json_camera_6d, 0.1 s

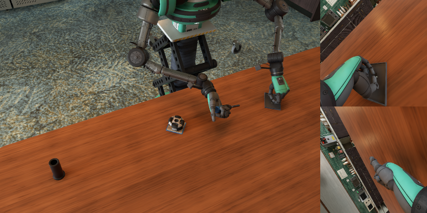R 301 17 1284, 64 17 -75, -10 98 14, 0, tips 65 95 80, 22 45 77, 5 43 76, -12 40 73, -29 52 77. L 576 -28 1520, -3 71 70, -29 -68 67, 0, tips 18 -35 105, 19 -55 106, 6 -45 65, -10 -42 57, -21 -41 52. Base. Camera 1810, 2 -71 -70
{"right": {"position": [0.301, 0.017, 1.284], "rotation": [-0.760, 0.014, -0.650, -0.103, 0.985, 0.141], "gripper": 0.000, "thumb": [0.065, 0.095, 0.080], "index": [0.022, 0.045, 0.077], "middle": [0.005, 0.043, 0.076], "ring": [-0.012, 0.040, 0.073], "little": [-0.029, 0.052, 0.077]}, "left": {"position": [0.576, -0.028, 1.520], "rotation": [-0.957, 0.186, -0.222, -0.289, -0.679, 0.675], "gripper": 0.000, "thumb": [0.018, -0.035, 0.105], "index": [0.019, -0.055, 0.106], "middle": [0.006, -0.045, 0.065], "ring": [-0.010, -0.042, 0.057], "little": [-0.021, -0.041, 0.052]}, "base": [0.000, 0.000, 0.000]}

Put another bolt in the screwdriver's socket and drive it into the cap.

{"right": {"position": [0.301, 0.017, 1.283], "rotation": [-0.760, 0.017, -0.650, -0.102, 0.984, 0.145], "gripper": 0.000, "thumb": [0.064, 0.096, 0.080], "index": [0.022, 0.045, 0.075], "middle": [0.005, 0.045, 0.073], "ring": [-0.011, 0.042, 0.071], "little": [-0.029, 0.051, 0.077]}, "left": {"position": [0.578, -0.029, 1.520], "rotation": [-0.986, 0.098, -0.137, -0.167, -0.698, 0.696], "gripper": 0.001, "thumb": [0.018, -0.035, 0.107], "index": [0.018, -0.059, 0.108], "middle": [0.006, -0.044, 0.074], "ring": [-0.010, -0.040, 0.065], "little": [-0.020, -0.039, 0.058]}, "base": [0.000, 0.000, 0.000]}
